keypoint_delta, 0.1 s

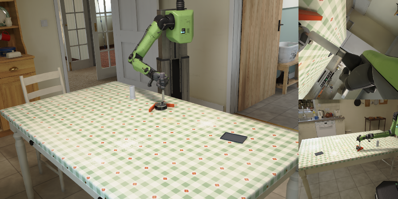R 47 519 1818, -19 7 -98, 98 6 -18, 0, tips 35 63 103, 20 37 69, 5 36 69, -9 32 64. Base. Camera 686, -2 32 95, 100 5 0

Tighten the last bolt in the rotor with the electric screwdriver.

R511500474480503506479503503t499502499i502510488m500508489r499508488
